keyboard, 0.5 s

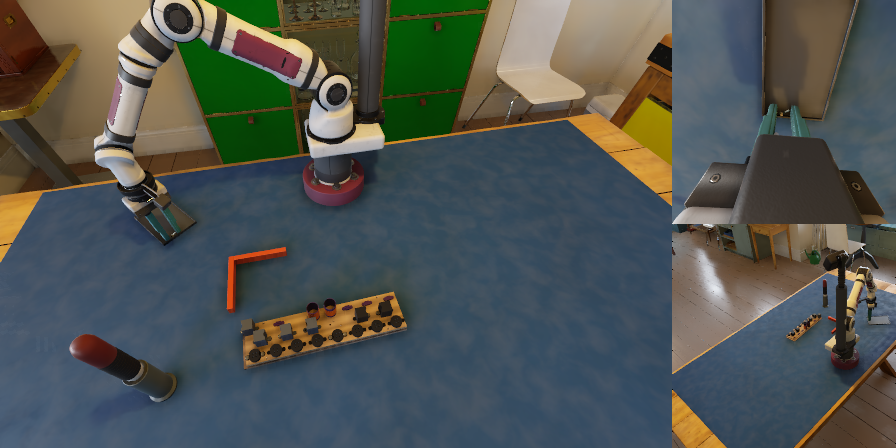R -433 598 485, 0 100 0, 63 0 77, 19. Camera 614, -2 77 64, 100 3 0

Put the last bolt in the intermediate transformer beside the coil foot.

> x3
